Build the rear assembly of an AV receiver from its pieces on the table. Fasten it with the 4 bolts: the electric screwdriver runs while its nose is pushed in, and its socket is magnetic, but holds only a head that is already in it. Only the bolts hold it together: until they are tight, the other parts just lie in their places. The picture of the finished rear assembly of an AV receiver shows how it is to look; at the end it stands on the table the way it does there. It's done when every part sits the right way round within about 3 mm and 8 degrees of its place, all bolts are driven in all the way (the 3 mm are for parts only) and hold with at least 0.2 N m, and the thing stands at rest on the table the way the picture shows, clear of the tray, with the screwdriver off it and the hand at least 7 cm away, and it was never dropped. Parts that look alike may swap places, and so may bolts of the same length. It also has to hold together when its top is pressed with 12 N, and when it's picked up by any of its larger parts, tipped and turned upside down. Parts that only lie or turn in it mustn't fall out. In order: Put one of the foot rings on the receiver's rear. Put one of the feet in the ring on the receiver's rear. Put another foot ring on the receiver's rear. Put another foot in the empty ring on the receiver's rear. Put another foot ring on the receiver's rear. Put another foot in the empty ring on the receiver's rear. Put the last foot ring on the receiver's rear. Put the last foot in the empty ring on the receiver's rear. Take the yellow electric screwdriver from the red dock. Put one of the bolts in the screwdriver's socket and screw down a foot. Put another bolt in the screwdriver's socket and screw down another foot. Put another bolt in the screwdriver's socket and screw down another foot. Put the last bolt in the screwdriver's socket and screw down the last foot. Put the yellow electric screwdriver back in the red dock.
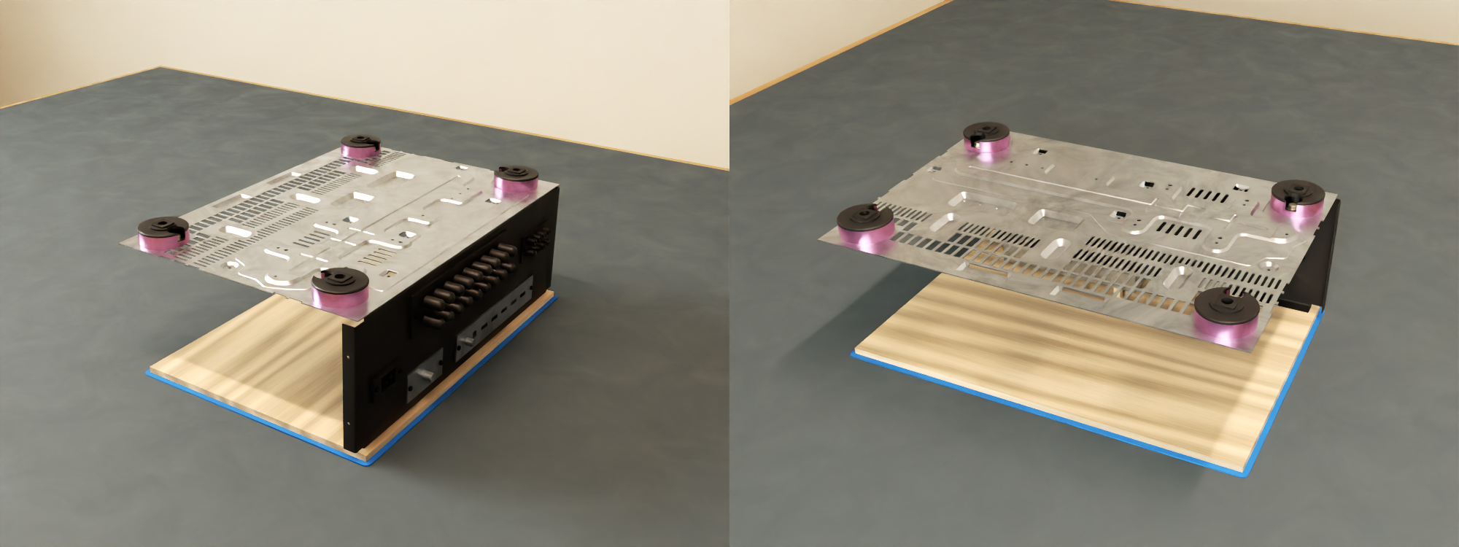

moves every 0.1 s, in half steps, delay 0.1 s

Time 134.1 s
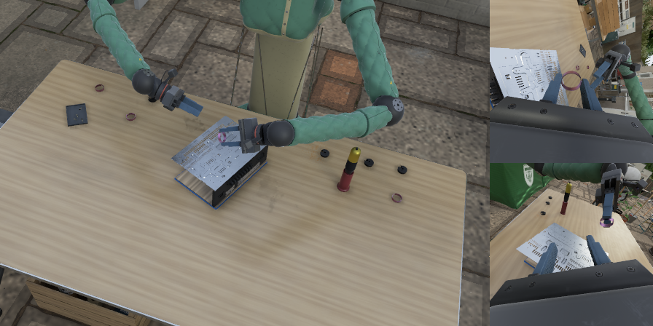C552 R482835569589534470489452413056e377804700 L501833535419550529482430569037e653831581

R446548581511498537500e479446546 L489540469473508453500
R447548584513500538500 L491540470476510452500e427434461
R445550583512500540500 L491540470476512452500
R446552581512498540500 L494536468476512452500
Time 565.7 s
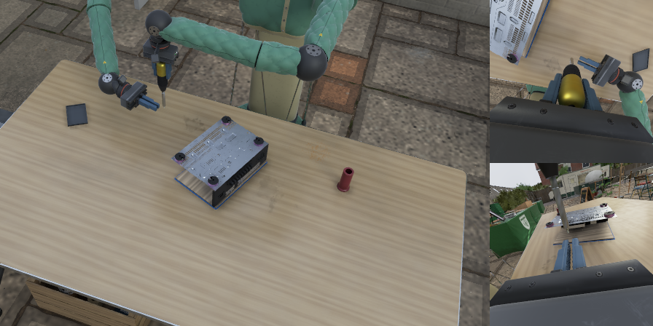C552 R440859596587508452452500412006e375811742 L449818593500600500405500532037e574774571

R446426518500500500540e491460516 L600498472
R453432514500500500529 L604500471e588520483
R470450509e495482503 L606500472
R484470505 L606502472e592514488
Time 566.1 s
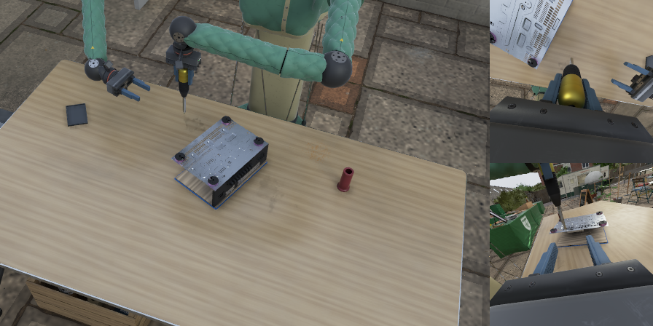C552 R428845600587508452451500413056e372800748 L470818587500600500405500532037e594775565

R495490503 L604502473
L600492470
L604496471
L602494471
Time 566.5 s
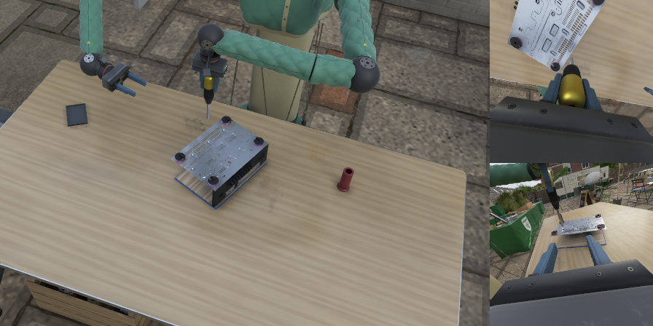C552 R426842601587508452452501413056e372798749 L492819580500600500405500532037e617777563

L603498469
L600500470
R501496503 L603502469
L598502471
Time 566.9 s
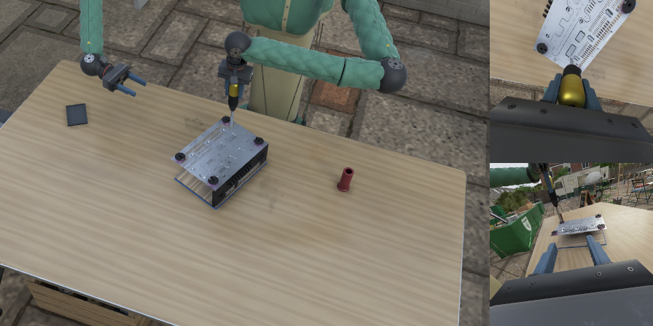C552 R426842601587508452452501413056e372798749 L514820573500600500405500532037e640778565

L594500472
L572504480
L541516490
L518520497
